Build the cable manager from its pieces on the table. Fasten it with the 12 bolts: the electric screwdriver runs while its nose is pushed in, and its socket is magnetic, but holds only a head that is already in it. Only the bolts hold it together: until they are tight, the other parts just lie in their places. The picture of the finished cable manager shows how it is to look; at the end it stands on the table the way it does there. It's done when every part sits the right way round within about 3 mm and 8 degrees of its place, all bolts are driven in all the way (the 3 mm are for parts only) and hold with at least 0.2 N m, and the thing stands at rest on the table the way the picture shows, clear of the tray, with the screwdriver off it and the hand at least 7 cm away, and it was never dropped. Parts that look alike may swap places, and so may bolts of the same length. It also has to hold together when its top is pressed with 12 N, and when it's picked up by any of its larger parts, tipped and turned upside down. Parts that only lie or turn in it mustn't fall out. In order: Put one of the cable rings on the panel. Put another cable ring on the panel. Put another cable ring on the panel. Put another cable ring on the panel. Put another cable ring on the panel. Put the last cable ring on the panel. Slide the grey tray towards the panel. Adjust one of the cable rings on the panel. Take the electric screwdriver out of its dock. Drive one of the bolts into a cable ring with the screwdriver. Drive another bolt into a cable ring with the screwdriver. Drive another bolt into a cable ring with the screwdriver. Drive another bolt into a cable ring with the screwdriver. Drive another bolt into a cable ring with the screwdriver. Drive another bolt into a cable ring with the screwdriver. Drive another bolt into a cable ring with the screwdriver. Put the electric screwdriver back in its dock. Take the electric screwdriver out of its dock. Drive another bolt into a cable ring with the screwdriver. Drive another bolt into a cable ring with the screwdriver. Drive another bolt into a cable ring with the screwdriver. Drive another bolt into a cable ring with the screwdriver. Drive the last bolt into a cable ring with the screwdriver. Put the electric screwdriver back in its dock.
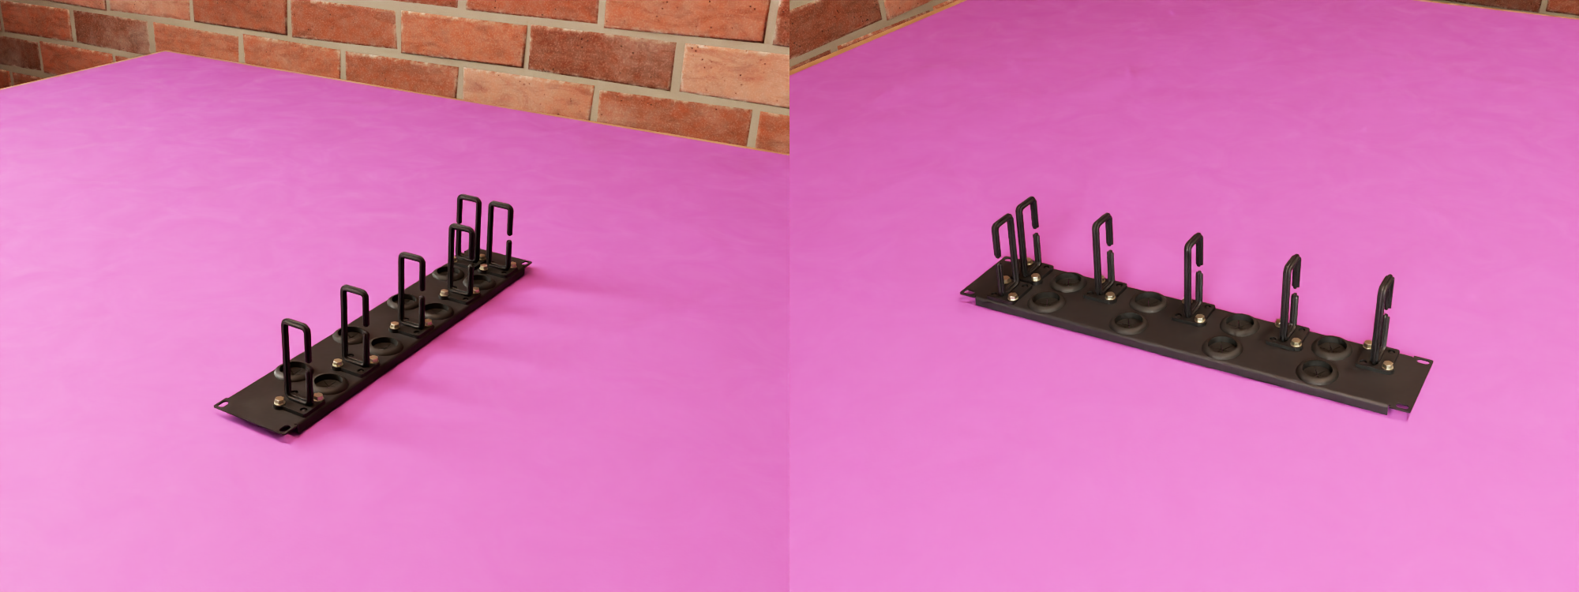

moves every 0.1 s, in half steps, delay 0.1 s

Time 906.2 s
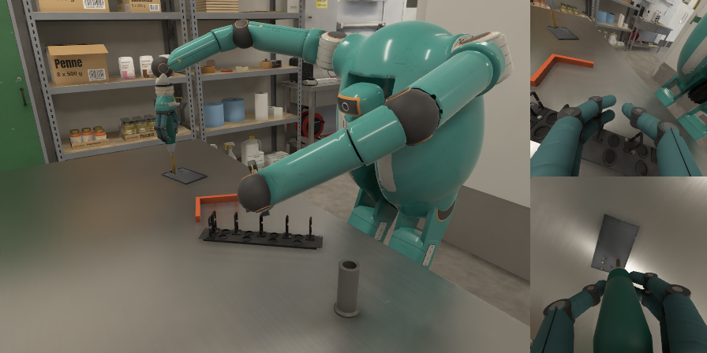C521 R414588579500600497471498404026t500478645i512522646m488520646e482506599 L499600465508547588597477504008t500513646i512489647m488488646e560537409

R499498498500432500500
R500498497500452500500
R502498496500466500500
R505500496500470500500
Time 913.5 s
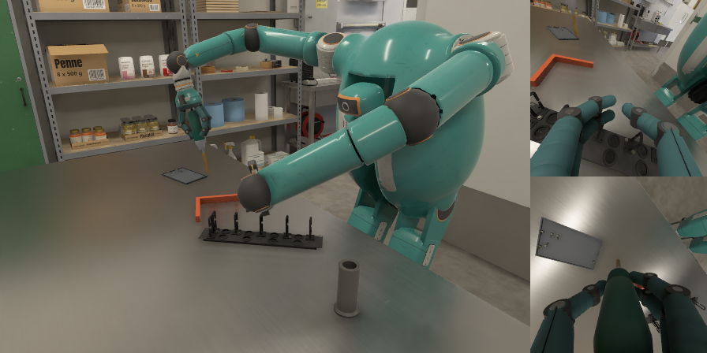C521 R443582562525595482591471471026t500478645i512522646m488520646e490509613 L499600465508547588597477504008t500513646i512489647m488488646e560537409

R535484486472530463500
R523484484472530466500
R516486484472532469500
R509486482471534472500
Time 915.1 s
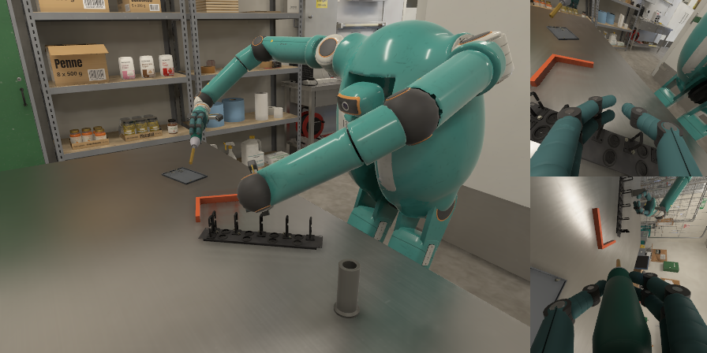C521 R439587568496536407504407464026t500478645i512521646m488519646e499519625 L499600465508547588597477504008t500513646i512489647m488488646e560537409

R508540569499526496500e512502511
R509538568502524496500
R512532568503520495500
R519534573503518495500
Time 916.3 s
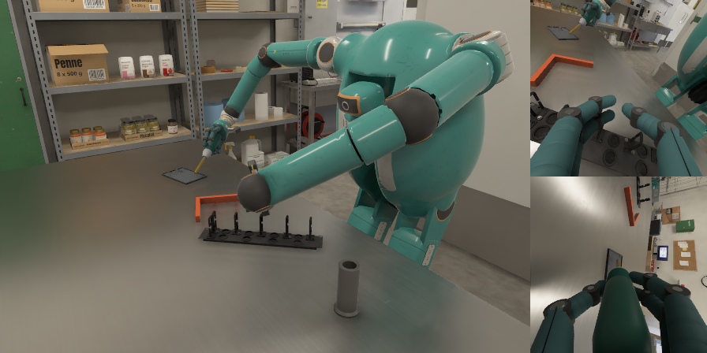C521 R445607602469540414486408463026t500478645i512521646m488519646e505525631 L499600465508547588597477504008t500513646i512489647m488488646e560537409

hold
hold
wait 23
R501498494
R499498483
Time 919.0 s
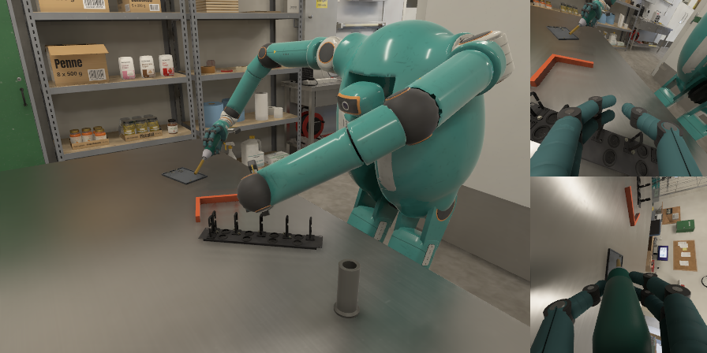C521 R445607602469540414486408462026t500478645i512521646m488519646e505525631 L499600465508547588597477504008t500513646i512489647m488488646e560537409

R497498474
R497502468502502499500
R497506474
R496510483
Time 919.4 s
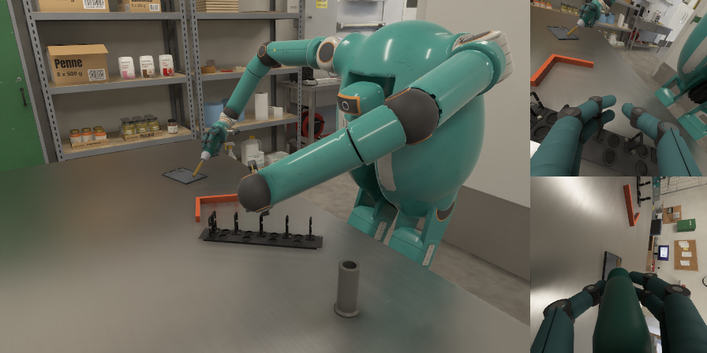C521 R445608596469541414485409462026t500478645i512521646m488519646e505524631 L499600465508547588597477504008t500513646i512489647m488488646e560537409

R495510488
R494508489
R494502489
R497500490
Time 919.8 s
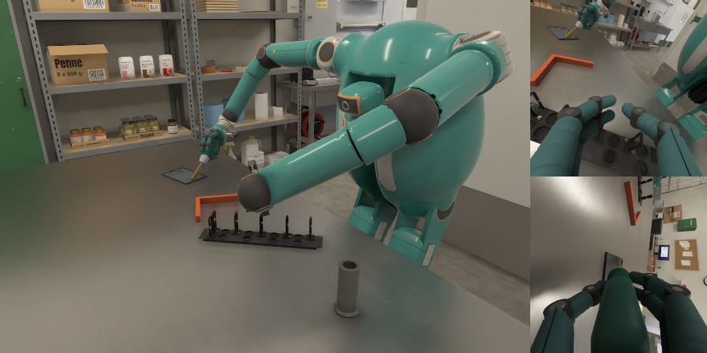C521 R443610593468541414485409462026t500477645i512521646m488519646e504526630 L499600465508547588597477504008t500513646i512489647m488488646e560537409

R498498488i500477491
R498498488
R497498490
R497500490
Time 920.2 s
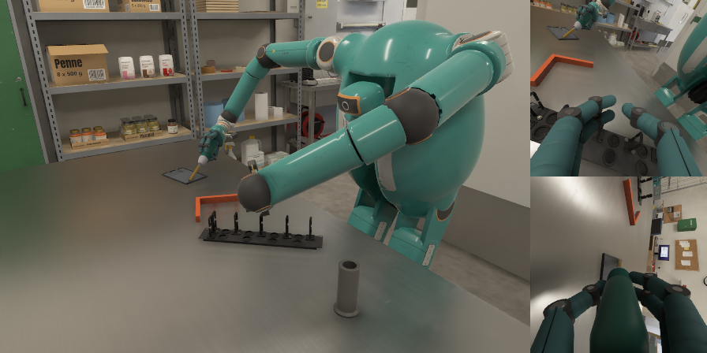C521 R443610591468541414485409462026t500477645i512521646m488519646e504526630 L499600465508547588597477504008t500513646i512489647m488488646e560537409

R497500490m500482493
R498500491
R496500495503498503500
R496500498504496507500
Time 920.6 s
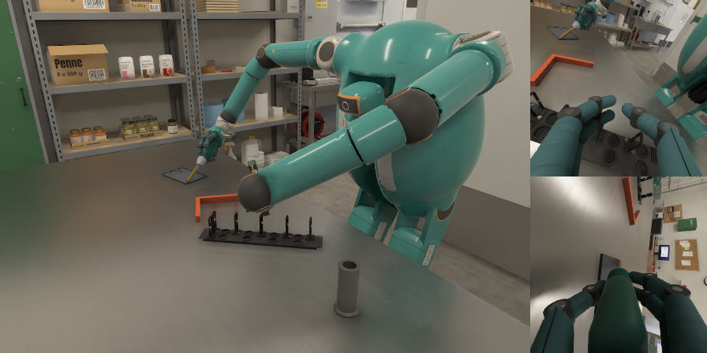C521 R442610589468541414485409462026t500477645i512521646m488519646e503526629 L499600465508547588597477504008t500513646i512489647m488488646e560537409

R497498500509488524500
R500498497516478541500
R502498499517476546500
R502500499515480540500
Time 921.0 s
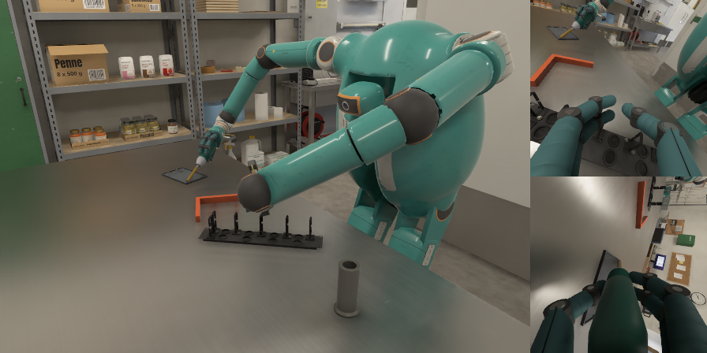C521 R442610589469541414509411454026t500477645i512521646m488519646e504526629 L499600465508547588597477504008t500513646i512489647m488488646e560537409

R503500497503496510500
R502496496489514470500
R502496496480526444500
R500496497478532435500
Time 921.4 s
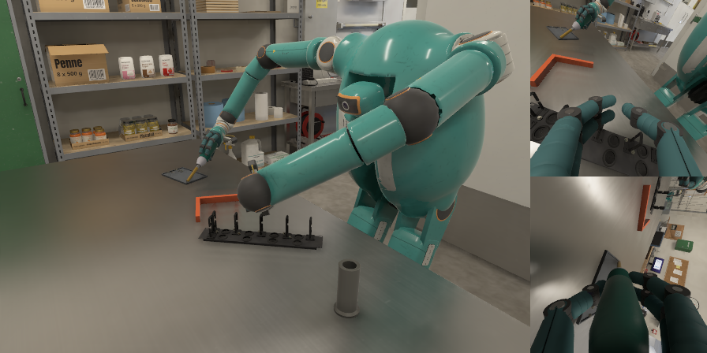C521 R442610589469541414506411456026t500477645i512521646m488519646e504526630 L499600466508547588597477504008t500513646i512489647m488488646e560537409

R500498497477534434500
R499498498475532435500m500483494
R499500498477528441500
R497500500481524448500
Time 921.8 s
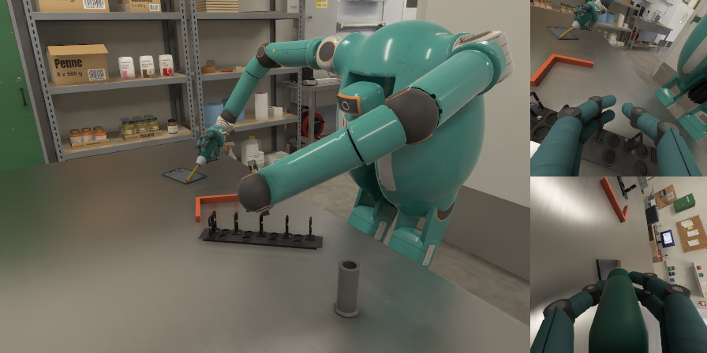C521 R442610589468541414454414476026t500477645i512521646m488519646e504525629 L499600465508547588597477504008t500513646i512489647m488488646e560537409

R496500498492512478500
R496502501507492518500e493502495
R497502500517476546500
R499500498523470559500
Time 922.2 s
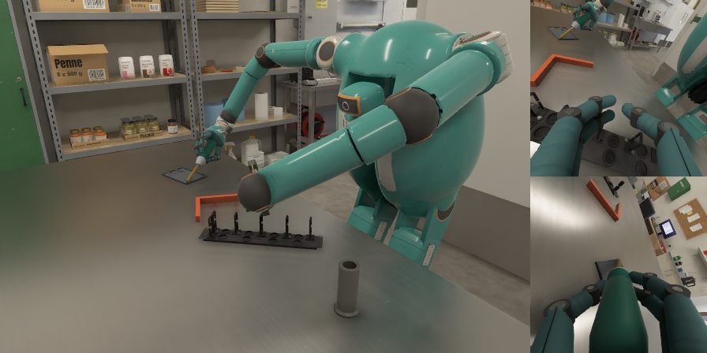C521 R441611589468541415449416479026t500477645i512521646m488519646e503525629 L499600465508547588597477504008t500513646i512489647m488488646e560537409

R500498497524468563500
R503500497524468563500
R503500497524468563500
R502500499525468565500
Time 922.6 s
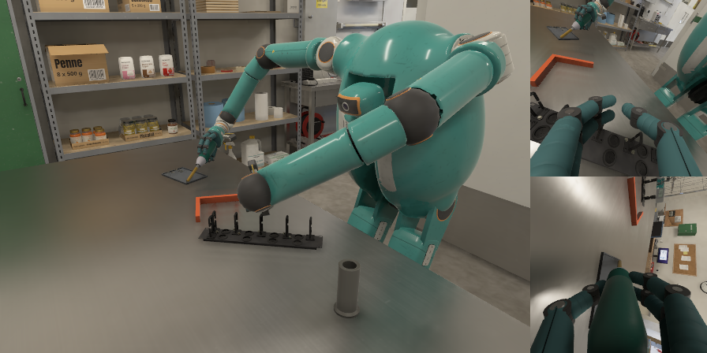C521 R442610589469541414497409458026t500477645i512521646m488519646e503526629 L499600465508547588597477504008t500513646i512489647m488488646e560537409

R501498502521470557500
R501496502516478544500
R498490504507492518500t500528487
R498482507497506487500
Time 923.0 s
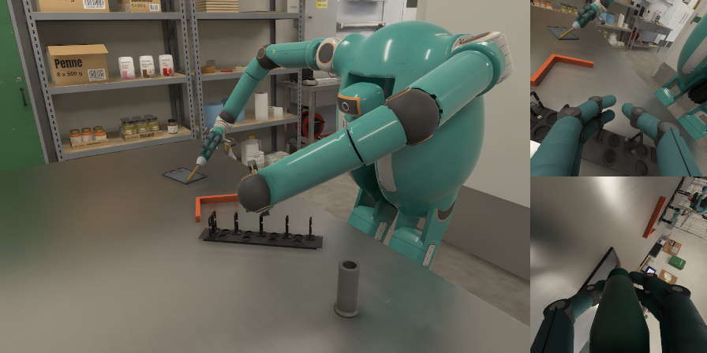C521 R442610589469541414538422449026t500477645i512521646m488519646e504526630 L499600465508547588597477504008t500513646i512489647m488488646e560537409

R498474510487518462500
R499470511480528444500
R499470511480528444500
R498474510482522453500
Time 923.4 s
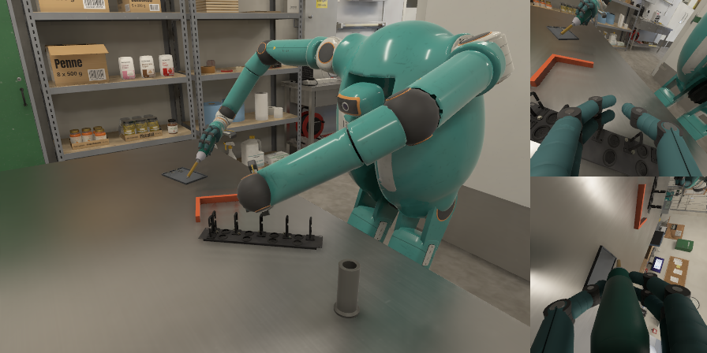C521 R441605591469541414505411455026t500477645i512521646m488519646e504523630 L499600465508547588597477504008t500513646i512489647m488488646e560537409

R499486506489514470500
hold
R500498500499502498500
hold
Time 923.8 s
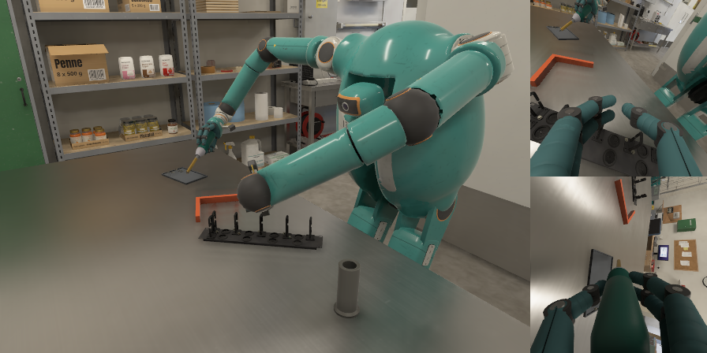C521 R441602592469541414485409462026t500477645i512521646m488519646e505520630 L499600465508547588597477504008t500513646i512489647m488488646e560537409

hold
hold
hold
hold
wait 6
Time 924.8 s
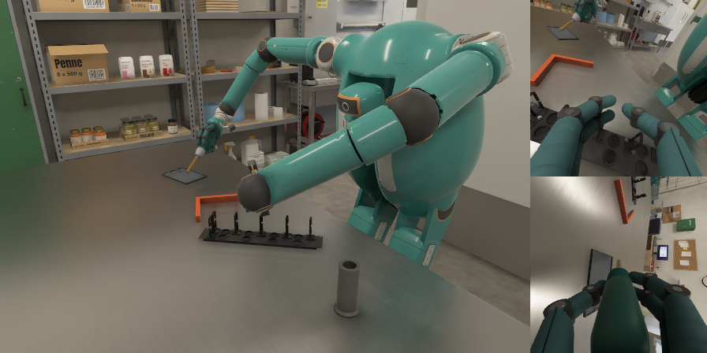C521 R441602592468541414485409462026t500477645i512521646m488519646e505520630 L499600465508547588597477504008t500513646i512489647m488488646e560537409

hold
hold
hold
hold
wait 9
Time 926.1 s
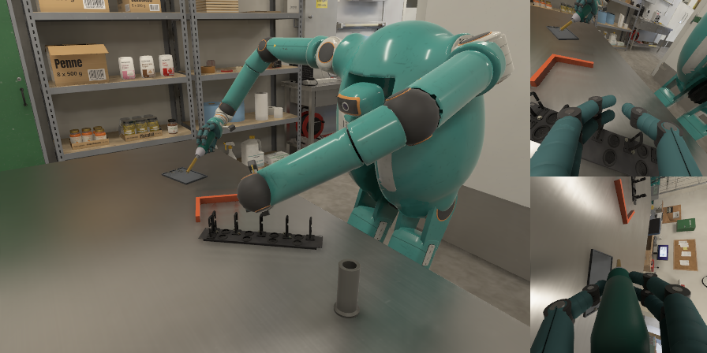C521 R441602592468541414485409462026t500477645i512521646m488519646e505520630 L499600465508547588597477504008t500513646i512489647m488488646e560537409

hold
hold
hold
hold
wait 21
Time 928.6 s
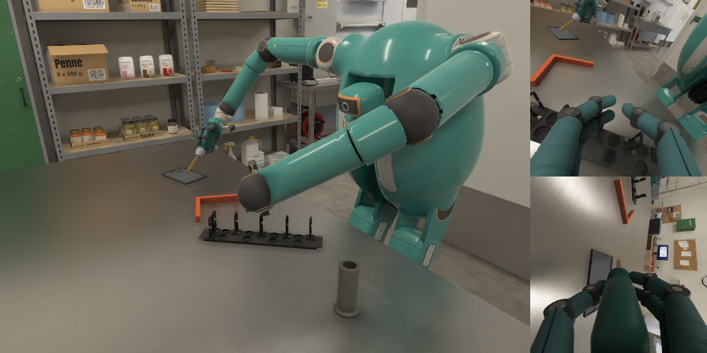C521 R441602592468541414485409462026t500477645i512521646m488519646e505520630 L499600465508547588597477504008t500513646i512489647m488488646e560537409

hold
R499498498499498498500
R496500495498494494500
R493498488494486487500
R488494479491476479500
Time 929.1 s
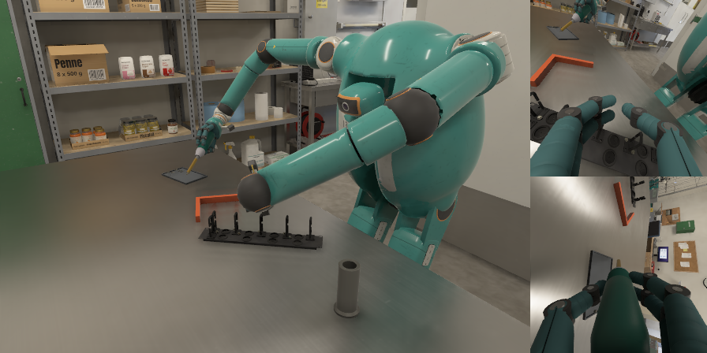C521 R440602591475540412483409463026t500477645i512521646m488519646e503523629 L499600465508547588597477504008t500513646i512489647m488488646e560537409

R490488466490466475500
R499480454491458471500
R508468444495454468500
R519458435501452470500i500478491
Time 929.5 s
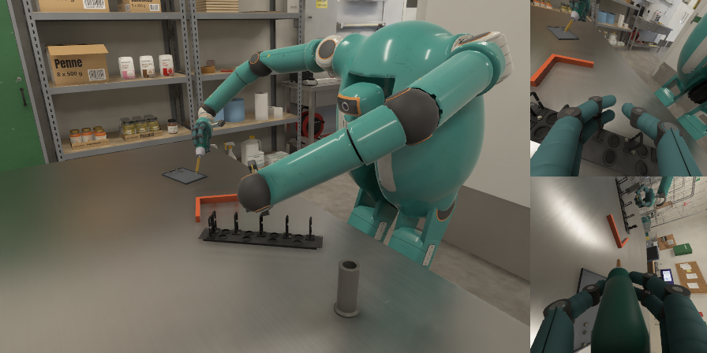C521 R441598582510536407474411462026t500477645i512521646m488519646e494534619 L499600465508547588597477504008t500513646i512489647m488488646e560537409

R530450429505452475500e459482451
R537444425509456480500
R541444424514460486500
R541440424516462492500
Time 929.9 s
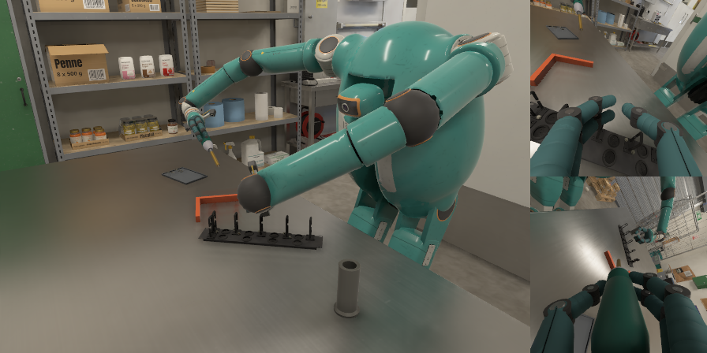C521 R449588566545538419476418448026t500477645i512521646m488519646e488527611 L499600465508547588597477504008t500513646i512489647m488488646e560537408

R544444425519464495500
R544448428519466498500
R541450424520468502500
R540450420521470506500
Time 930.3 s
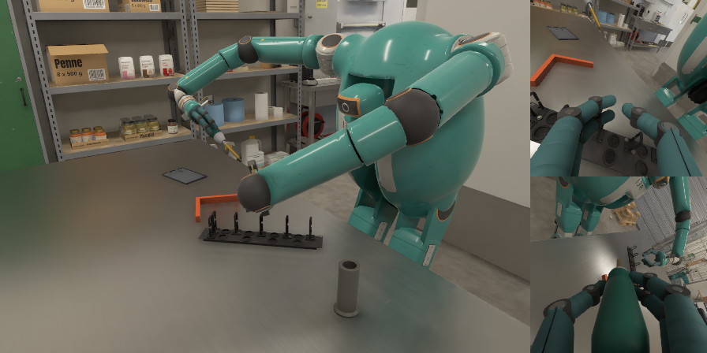C521 R458578553562546437488426433026t500477645i512521646m488519646e486519609 L499600465508547588597477504008t500513646i512489647m488488646e560537408

R539452416522474511500e487456469
R534456412524476514500
R531462409524478517500t500528487
R530472405524478519500
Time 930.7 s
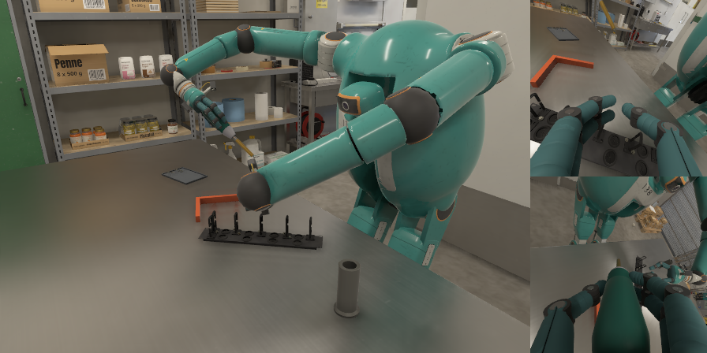C521 R467568532568563462510441420026t500477645i512521646m488519646e482508600 L499600466508547588597477504008t500513646i512489647m488488646e560537409

R526468403521480522500
R522468401520484525500
R518474402520486528500
R514480403517488530500
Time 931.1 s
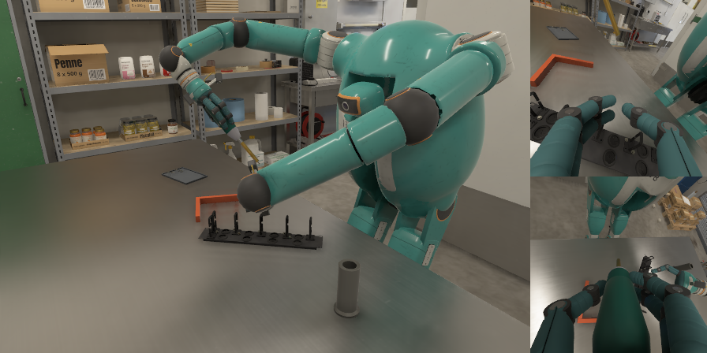C521 R471563514560578480528456415026t500478645i512521646m488519646e479504589 L499600465508547588597477504008t500513646i512489647m488488646e560537409

R511484403515490531500
R510490401514492533500e498466403
R507498398511494535500
R504506401509494536500
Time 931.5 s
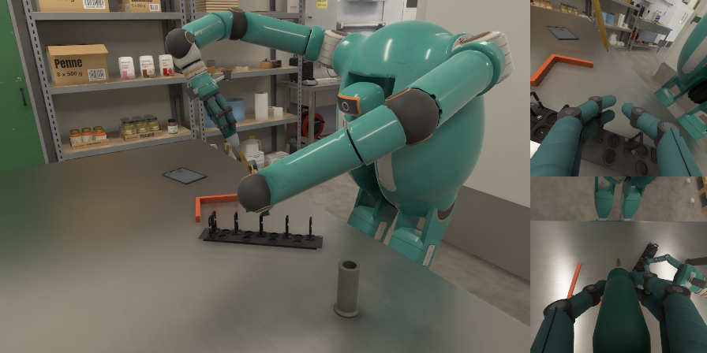C521 R473562491537593495544477413026t500478645i512521646m488519646e477496563 L499600465508547588597477504008t500513646i512489647m488488646e560537409

R500512402506496536500
R499518398505498537500
R497524402504498536500
R492530411501498533500
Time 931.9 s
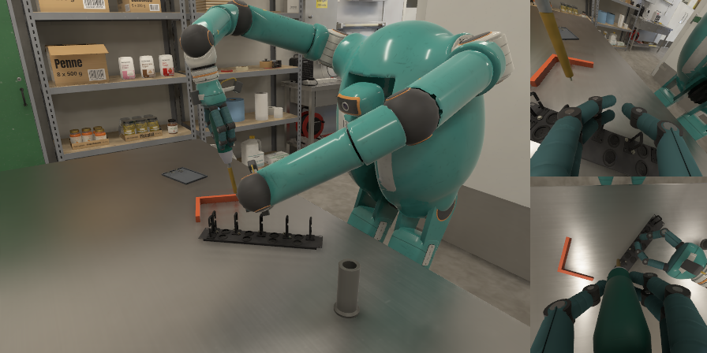C521 R472565472515599500550493414026t500478645i512521646m488519646e480494547 L499600465508547588597477504008t500513646i512489647m488488646e560537409

R488540432500498526500i500477491
R487548456500498518500
R488552479499500511500
R489552496
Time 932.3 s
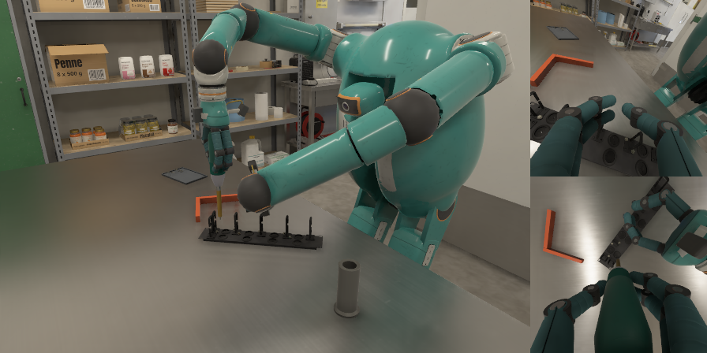C521 R470576459497600501552502414026t500478645i512522646m488520646e485498529 L499600465508547588597477504008t500513646i512489647m488488646e560537409

R491544502
R493532504
R495520504
R498510501
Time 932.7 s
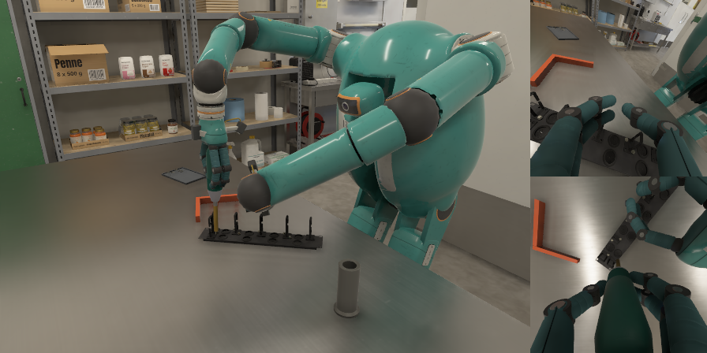C521 R468583459497600501551502414026t500478645i512522646m488520646e484502529 L499600465508547588597477504008t500513646i512489647m488488646e560537409

R500504500
hold
hold
hold
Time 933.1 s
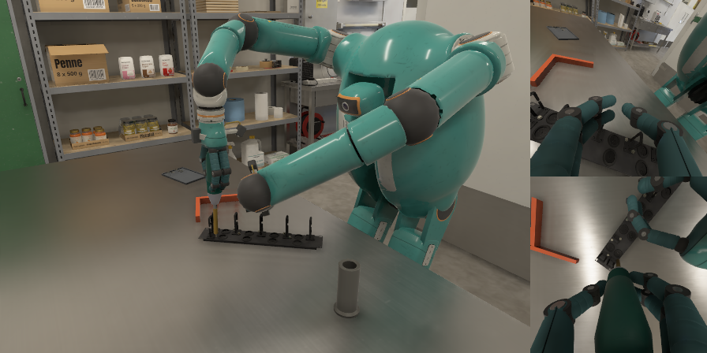C521 R468585459497600501551502414026t500478645i512522646m488520646e484503529 L499600465508547588597477504008t500513646i512489647m488488646e560537409

hold
hold
R500498500
hold
hold
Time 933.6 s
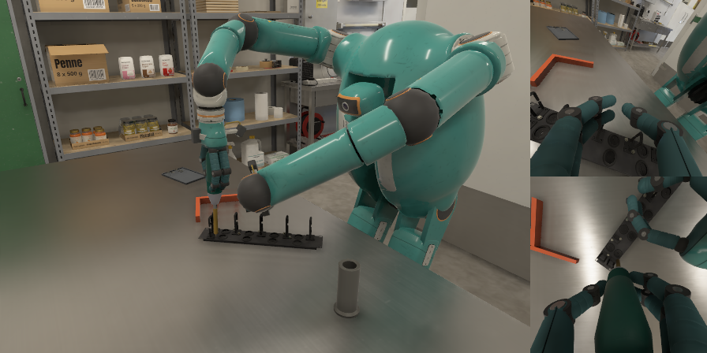C521 R468585459497600501551502414026t500478645i512522646m488520646e484503529 L499600465508547588597477504008t500513646i512489647m488488646e560537409

hold
hold
hold
hold
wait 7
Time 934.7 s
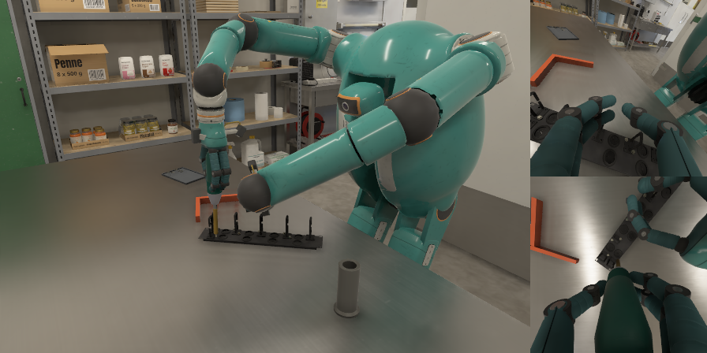C521 R468585459497600501551502414026t500478645i512522646m488520646e484503529 L499600465508547588597477504008t500513646i512489647m488488646e560537409

hold
hold
hold
hold
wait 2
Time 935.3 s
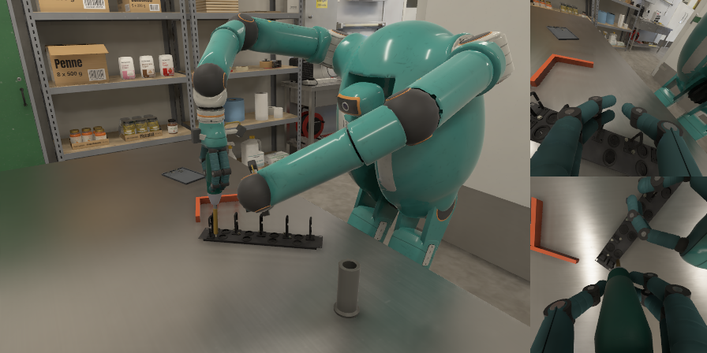C521 R468585459497600501551502414026t500478645i512522646m488520646e484503529 L499600465508547588597477504008t500513646i512489647m488488646e560537409

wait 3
Rm500482493
hold
hold
R498496501
R497496503
R493498504
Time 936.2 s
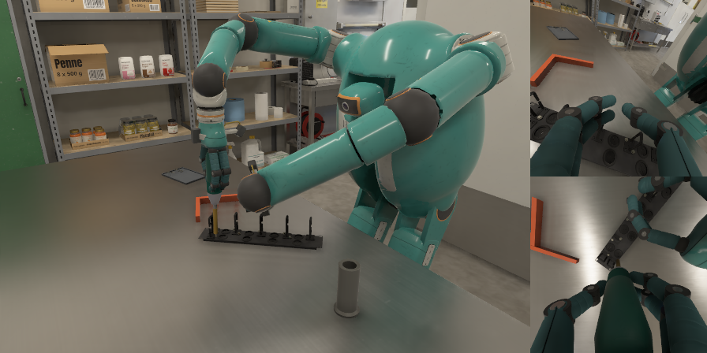C521 R468585459497600501551502414026t500478645i512522646m488519646e484503529 L499600465508547588597477504008t500513646i512489647m488488646e560537409

R491502505
hold
R498500501
hold
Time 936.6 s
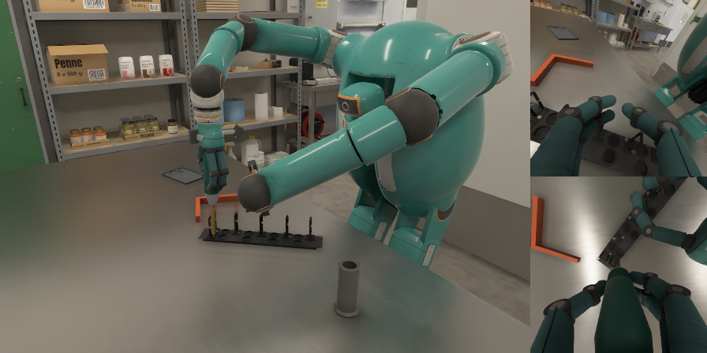C521 R466585460497600501551502414026t500478645i512522646m488519646e484504529 L499600465508547588597477504008t500513646i512489647m488488646e560537409

R500500500
hold
R502502499
hold
R500502500
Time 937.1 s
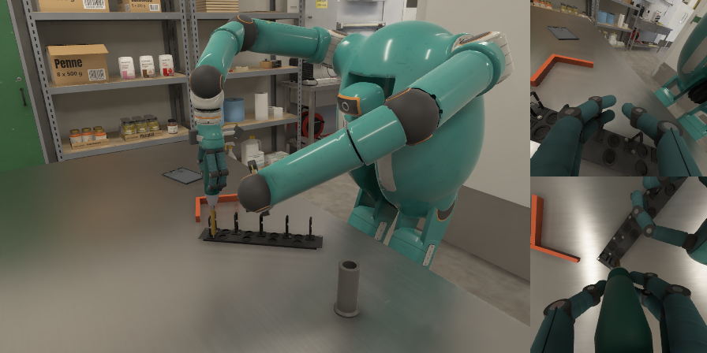C521 R466586460497600501551502414026t500478645i512522646m488519646e484504529 L499600465508547588597477504008t500513646i512489647m488488646e560537409

hold
R500500500
R500500500
hold
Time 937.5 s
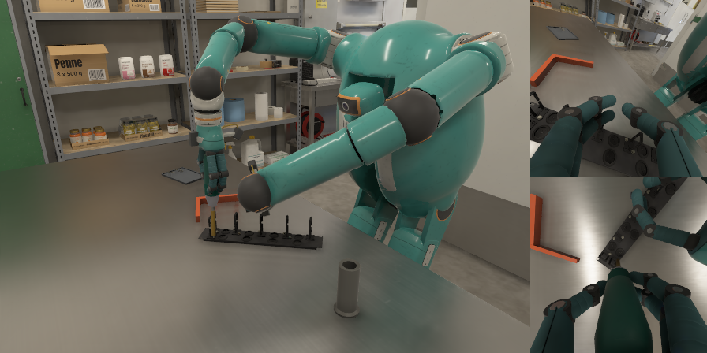C521 R466587460497600501551502414026t500478645i512522646m488520646e484505529 L499600465508547588597477504008t500513646i512489647m488488646e560537409

hold
R500496500
hold
hold
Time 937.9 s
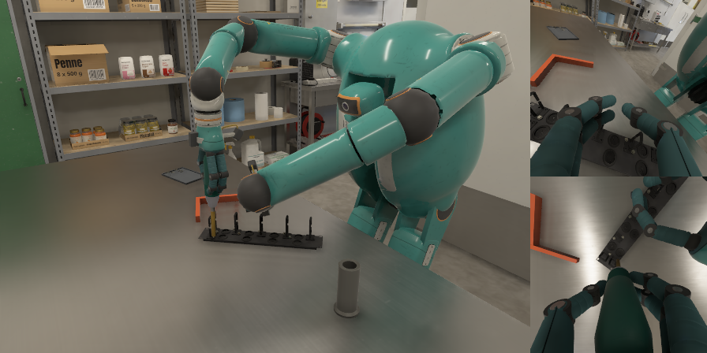C521 R466587460497600501551502414026t500478645i512522646m488520646e484505529 L499600465508547588597477504008t500513646i512489647m488488646e560537409

hold
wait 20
R500498503
R498500504499500498500
R498500504 L501500502
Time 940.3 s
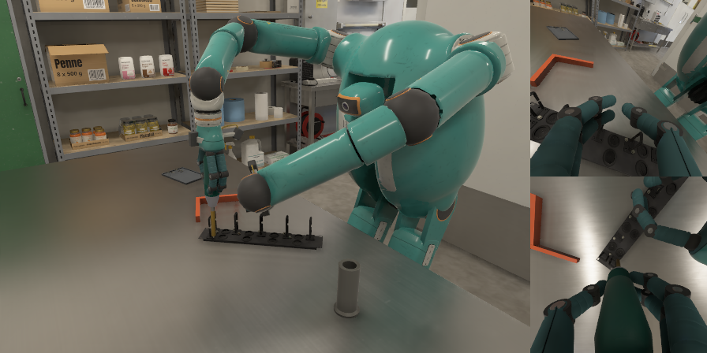C521 R466587460497600500551502414026t500478645i512522646m488519646e483505529 L499600465508547588597477504008t500513646i512489647m488488646e560537409

R500500503497500500500
R500502503497500500500 L503500500
R500504503
R500506500
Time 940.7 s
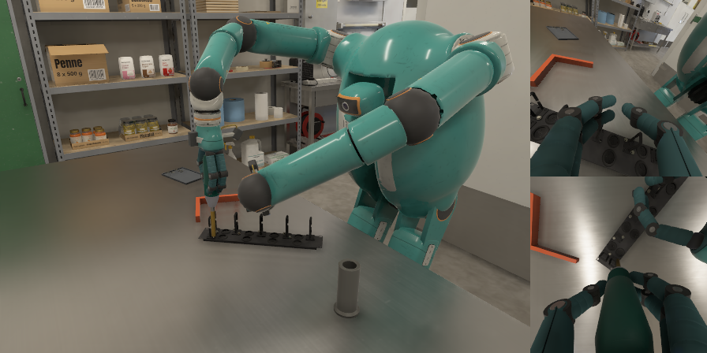C521 R466587461497600499551500414025t500478645i512522646m488520646e483505531 L499600466508547588597477504008t500513646i512489647m488488646e560537409

R500508500
R500508500
R500510503
R500510503 L500500500
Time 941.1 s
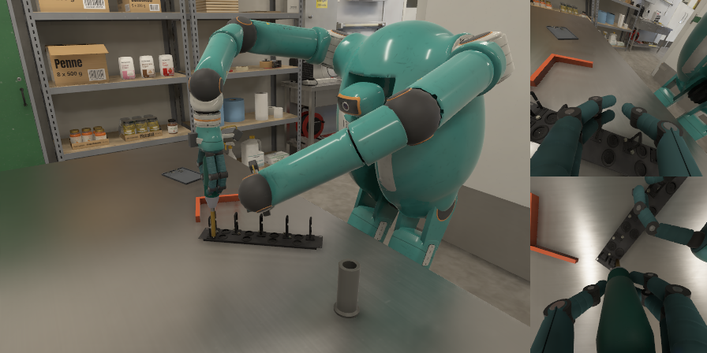C521 R466588460497600498551500414025t500478644i512522646m488520646e483505530 L500600466508547588597477504008t500513646i512489647m488488646e560537409

R500510503 L500506500
L499514498
R500510503 L499516498
L499514498
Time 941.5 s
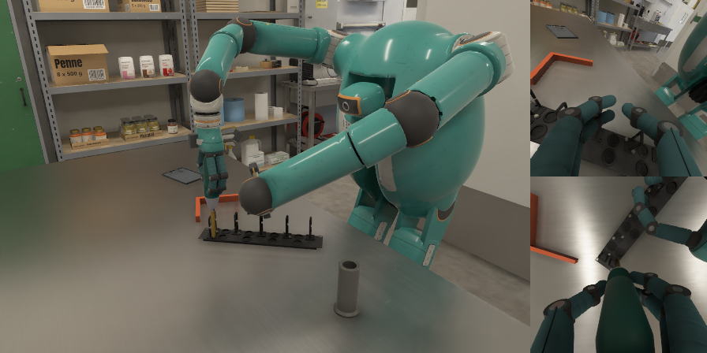C521 R466588460497600498551500414025t500478644i512522646m488520646e483506530 L500602466508547588597477504008t500513646i512489647m488488646e560538409

R501508502m500481493 L499512498
R501508502 L497510500
L497508500
R500510503 L498508501
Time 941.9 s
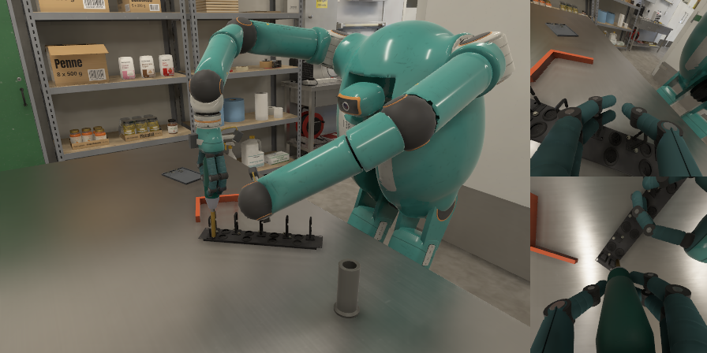C521 R466588460497600498551500414025t500478644i512522646m488520646e483506530 L499604466508547588597477504007t500513646i512489647m488490646e559540411

L500508500m500498501
R498508501 Lm500497502
Lm500496502
Rt500527488 Lm500495502
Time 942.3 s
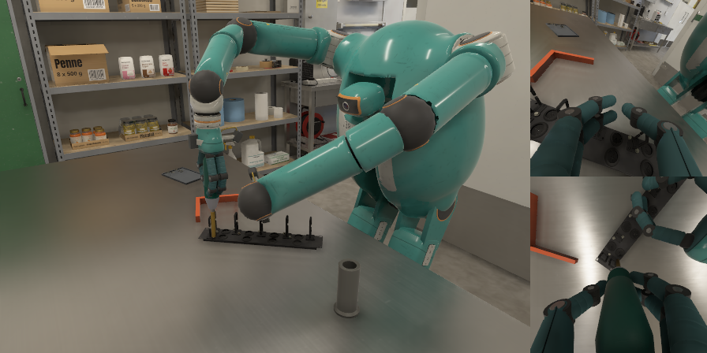C521 R466588460497600498551500414025t500478644i512522646m488520646e483506530 L499604466507547588597478504006t500513646i512489647m488491645e559540411

hold
R501510502 Lm500494503
hold
Lm500493503
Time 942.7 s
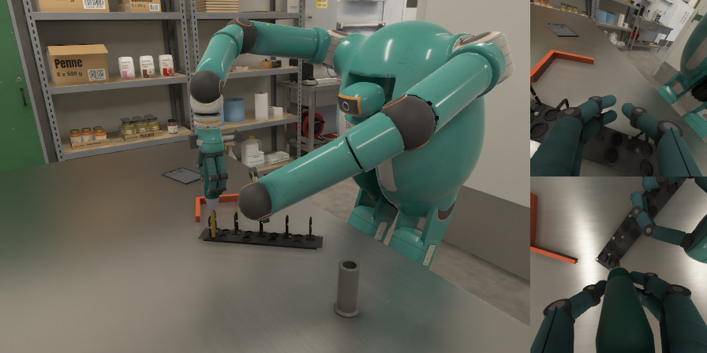C521 R466589460497600498551500414025t500478644i512522646m488520646e483506530 L499604466507547588597478504006t500513646i512489647m488491646e559540411

R498510501
Lm500492503
hold
R500510503 Lm500491503
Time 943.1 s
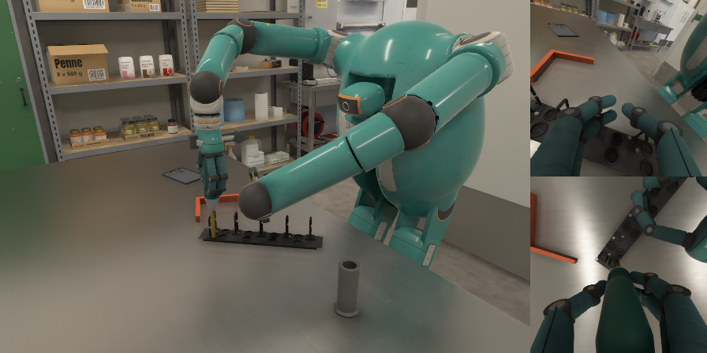C521 R466589460497600498551500414025t500478644i512522646m488520646e483506530 L499604465507547588597478504006t500513646i512489647m488490646e559540411

hold
R500510503 Lm500491503
Lm500490503
hold
